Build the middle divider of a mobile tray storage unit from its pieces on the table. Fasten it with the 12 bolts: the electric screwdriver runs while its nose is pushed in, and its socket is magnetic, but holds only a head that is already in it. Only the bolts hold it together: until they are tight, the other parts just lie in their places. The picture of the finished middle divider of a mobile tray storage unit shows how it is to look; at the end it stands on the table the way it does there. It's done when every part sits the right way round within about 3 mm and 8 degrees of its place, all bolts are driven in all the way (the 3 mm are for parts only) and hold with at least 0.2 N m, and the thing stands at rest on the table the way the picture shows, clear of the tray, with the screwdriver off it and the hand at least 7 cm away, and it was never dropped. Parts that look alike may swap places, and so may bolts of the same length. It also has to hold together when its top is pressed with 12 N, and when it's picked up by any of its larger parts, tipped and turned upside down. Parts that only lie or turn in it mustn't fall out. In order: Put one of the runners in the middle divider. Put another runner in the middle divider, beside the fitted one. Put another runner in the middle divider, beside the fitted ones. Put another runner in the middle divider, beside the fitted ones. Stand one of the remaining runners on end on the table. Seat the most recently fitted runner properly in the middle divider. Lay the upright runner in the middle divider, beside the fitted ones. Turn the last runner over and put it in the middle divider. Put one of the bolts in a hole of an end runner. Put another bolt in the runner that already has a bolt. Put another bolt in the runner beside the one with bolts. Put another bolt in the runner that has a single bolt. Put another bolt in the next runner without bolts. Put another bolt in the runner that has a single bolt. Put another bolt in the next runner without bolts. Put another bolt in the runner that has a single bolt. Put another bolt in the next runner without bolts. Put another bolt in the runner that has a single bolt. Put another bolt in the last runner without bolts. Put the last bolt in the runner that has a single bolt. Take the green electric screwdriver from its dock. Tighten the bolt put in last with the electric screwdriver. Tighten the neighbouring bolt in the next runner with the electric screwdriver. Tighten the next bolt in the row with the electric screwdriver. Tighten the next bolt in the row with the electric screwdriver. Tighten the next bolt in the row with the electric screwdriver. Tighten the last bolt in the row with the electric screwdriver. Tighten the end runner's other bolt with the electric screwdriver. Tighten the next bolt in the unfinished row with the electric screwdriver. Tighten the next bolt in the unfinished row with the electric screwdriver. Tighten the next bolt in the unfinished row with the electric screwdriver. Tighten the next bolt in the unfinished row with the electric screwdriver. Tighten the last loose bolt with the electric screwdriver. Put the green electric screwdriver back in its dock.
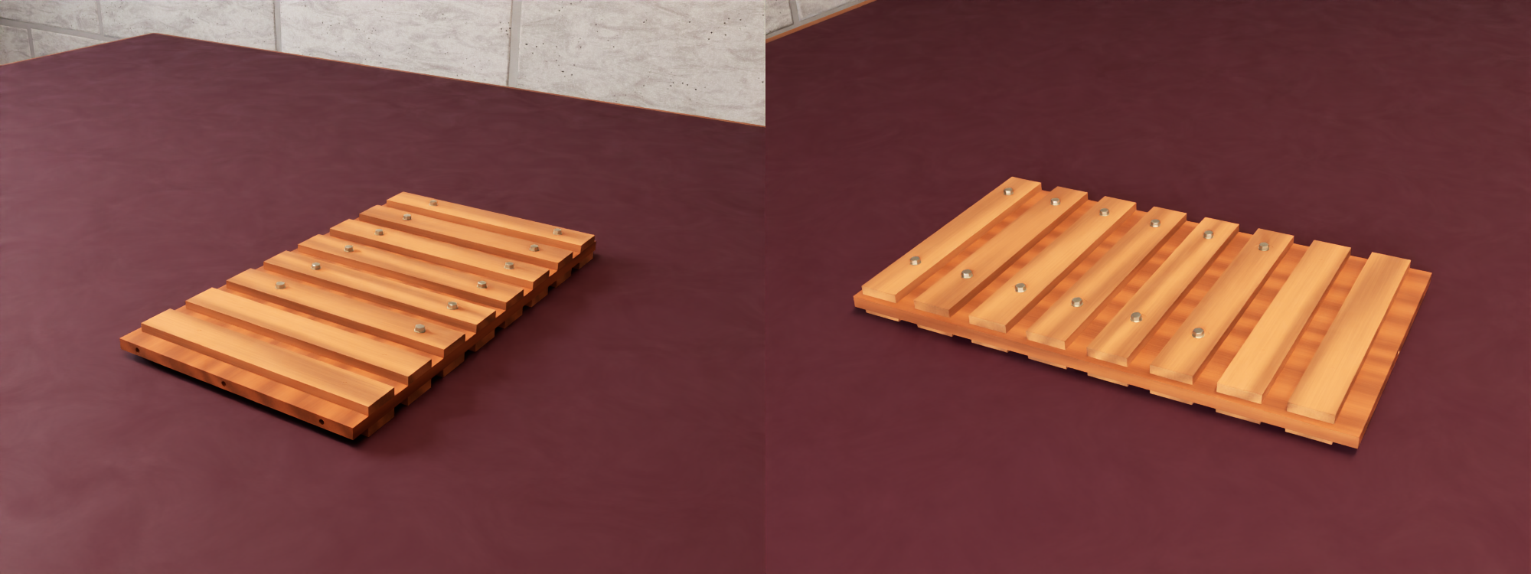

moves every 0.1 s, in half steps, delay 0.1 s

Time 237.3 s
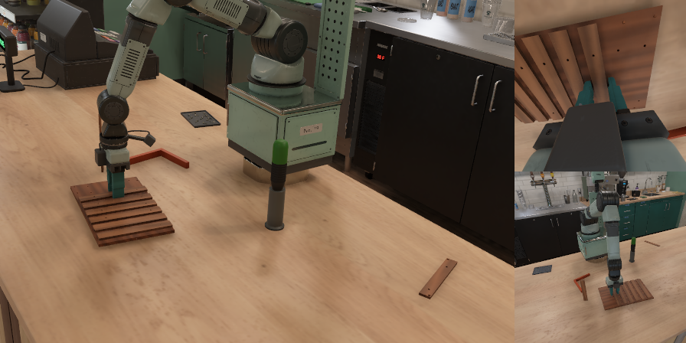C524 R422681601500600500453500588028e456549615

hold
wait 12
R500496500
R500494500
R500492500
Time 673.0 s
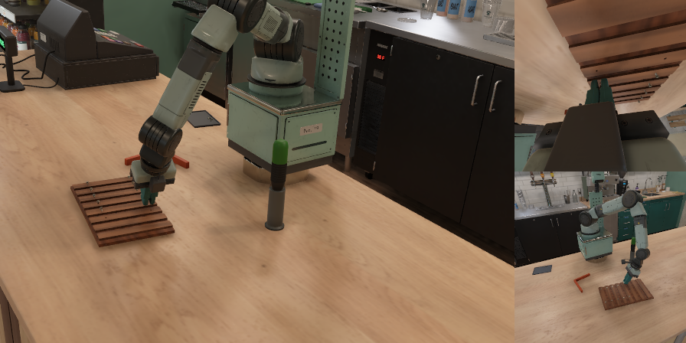C524 R444677587480589540411500455006e494555585

R498512504
R498508501
R498506501
hold
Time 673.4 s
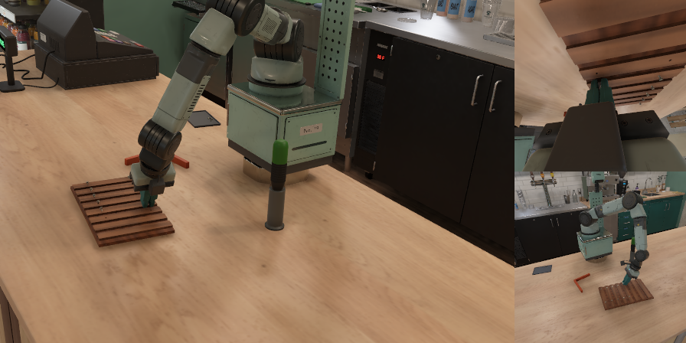C524 R444679588480589540411500455006e493557584

R500502500
hold
hold
hold
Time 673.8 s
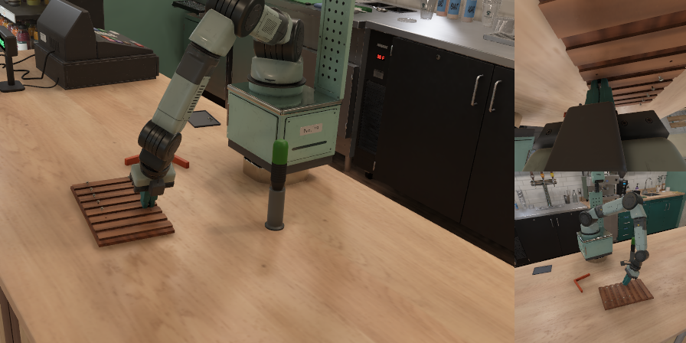C524 R444680588480589540411500455006e493557584

hold
hold
hold
hold
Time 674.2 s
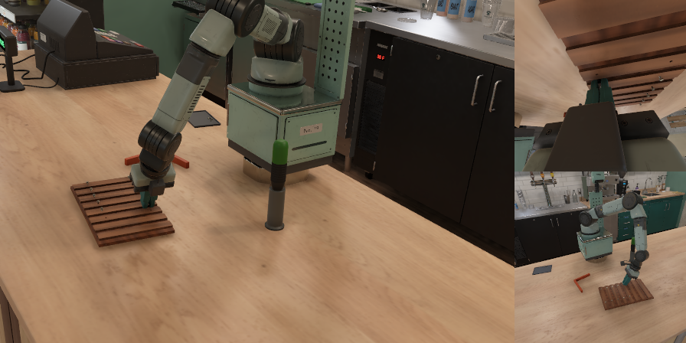C524 R444680588480589540411500455006e493557584

hold
hold
R501502502499500498514
R501502502499500498505
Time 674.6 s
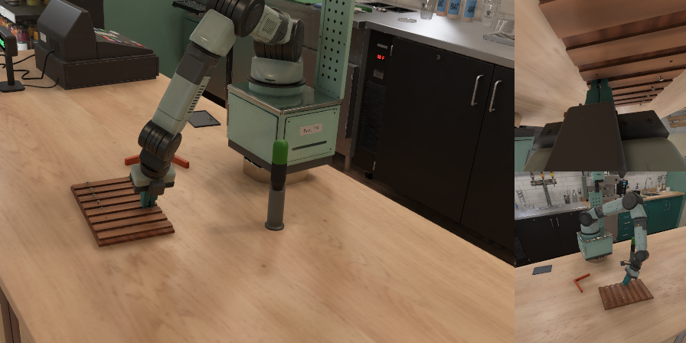C524 R444680588480589540411500455006e493557584

R500500500500500500500
hold
hold
hold
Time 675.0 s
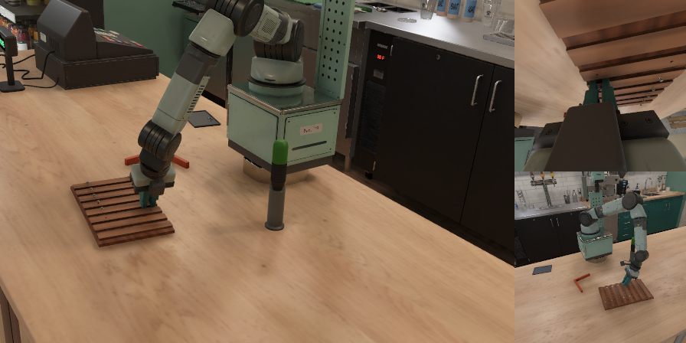C524 R444680588480590540411500455011e493557584

hold
hold
hold
hold
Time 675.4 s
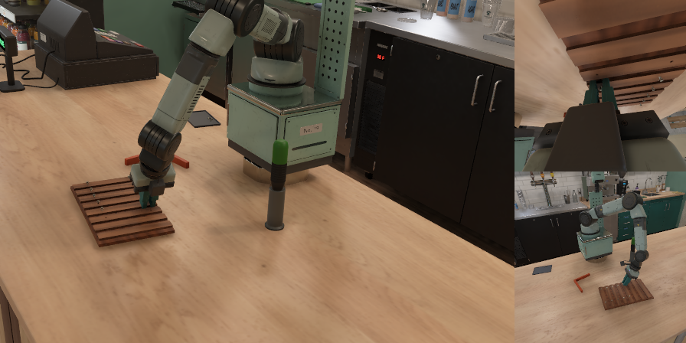C524 R444680588480590540411500455011e493557584

hold
hold
hold
hold
